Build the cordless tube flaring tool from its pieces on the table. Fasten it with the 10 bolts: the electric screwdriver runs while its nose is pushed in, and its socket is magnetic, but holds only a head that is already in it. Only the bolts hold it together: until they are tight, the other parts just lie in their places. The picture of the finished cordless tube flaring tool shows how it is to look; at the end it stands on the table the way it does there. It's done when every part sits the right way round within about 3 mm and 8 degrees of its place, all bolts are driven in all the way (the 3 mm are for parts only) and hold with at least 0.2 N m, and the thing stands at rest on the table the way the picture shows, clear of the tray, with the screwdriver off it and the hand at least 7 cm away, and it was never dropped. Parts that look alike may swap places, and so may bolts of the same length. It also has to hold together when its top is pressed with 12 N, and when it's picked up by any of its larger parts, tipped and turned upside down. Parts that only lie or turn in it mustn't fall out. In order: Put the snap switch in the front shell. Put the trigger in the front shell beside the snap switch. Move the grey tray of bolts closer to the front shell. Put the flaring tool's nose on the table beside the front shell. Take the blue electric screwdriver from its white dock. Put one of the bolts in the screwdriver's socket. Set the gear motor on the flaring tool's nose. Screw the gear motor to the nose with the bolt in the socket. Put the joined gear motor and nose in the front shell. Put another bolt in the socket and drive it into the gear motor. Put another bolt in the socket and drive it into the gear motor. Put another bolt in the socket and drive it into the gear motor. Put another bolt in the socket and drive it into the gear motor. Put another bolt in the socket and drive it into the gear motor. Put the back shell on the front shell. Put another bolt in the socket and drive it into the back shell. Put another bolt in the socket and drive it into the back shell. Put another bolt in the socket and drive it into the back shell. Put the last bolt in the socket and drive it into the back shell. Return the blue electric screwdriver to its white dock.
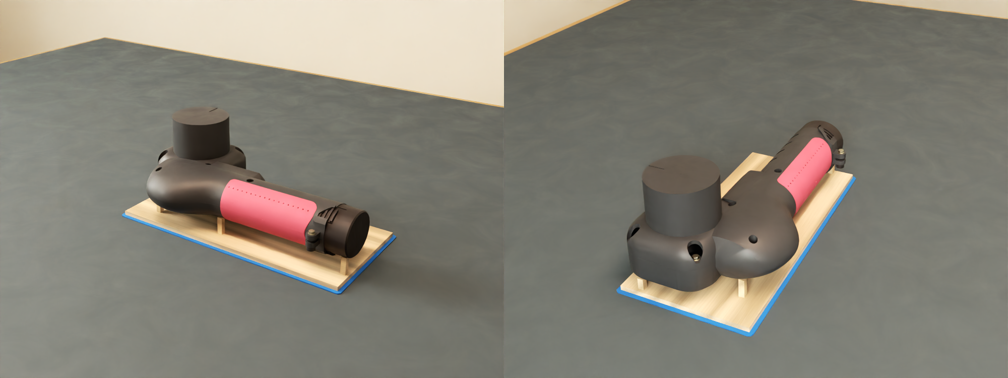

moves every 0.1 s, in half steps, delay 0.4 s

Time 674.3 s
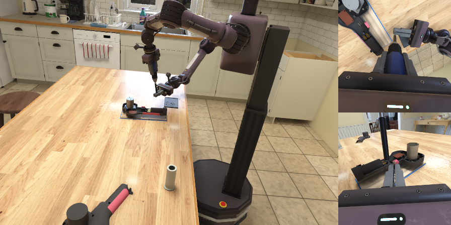C529 R492660588441513420419500559002e577591665 L489618578521596519550473582032e507528500

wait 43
L496496503
L487500506502500498500
L485504507
L489506504
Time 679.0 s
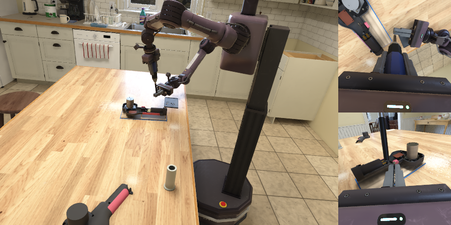C529 R492660588441513420419500559002e577591665 L489619578521596519550473582032e507528500

L496506501
R504496499 L502504500
L502500502
L500500502
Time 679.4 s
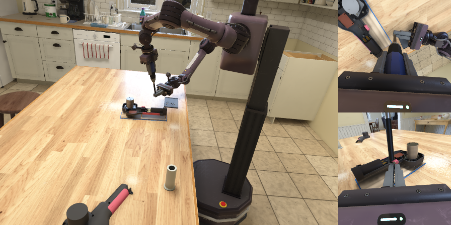C529 R491660588441514420419500559002e577591665 L486620580522595520550472582032e507529502

L503500504
L506500501
L506500501
L502500502
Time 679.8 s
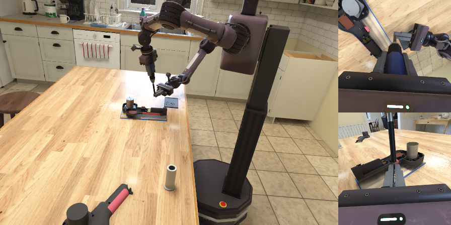C529 R492660588441514420420500559002e577590665 L485621580523595520550471582032e506529503

L503500504
L507500503
L506500501500500502500
L506500501
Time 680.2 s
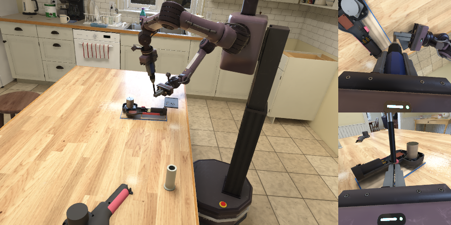C529 R492660588441514420419500559002e577590665 L486621580523595519550471582032e506529504

L508498509496500503500
L513496518487500508500
L518494523481480509500
L521496525479450508500
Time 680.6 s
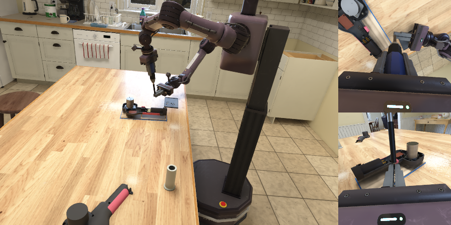C529 R492660589441514420419500559002e577590665 L486621581522596519550472582032e506529504

L520498523479434508500
L520498521479428510500
L517498515485428509500e504494536
L509500506494428503500e502492514
